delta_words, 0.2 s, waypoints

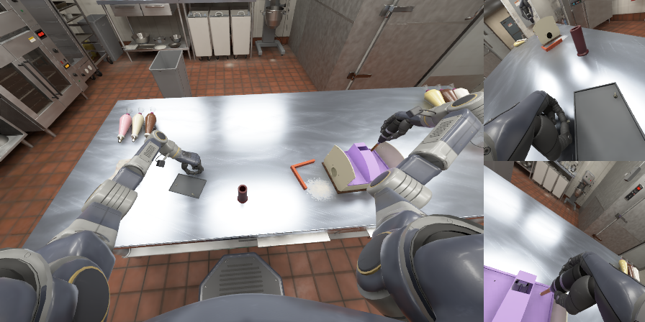R 595 466 478, -3 100 2, 10 -2 99, 27, tips 17 27 124, 23 70 125, 6 69 124, -10 43 56, -22 41 51. L -229 681 422, 4 98 -17, -99 2 -12, 0, tips 18 -38 105, 19 -51 107, 7 -45 65, -10 -42 58, -22 -41 52. Base. Camera 675, 0 80 59, 100 0 0

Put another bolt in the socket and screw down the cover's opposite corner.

R up 1 tipaway 0 close 15t503529489i498487497m499485493r500500500l501499501 L up 7 near 1 tipaway 0 open 1t500496500i501503499m500500500r500500500l500500500 B500500500
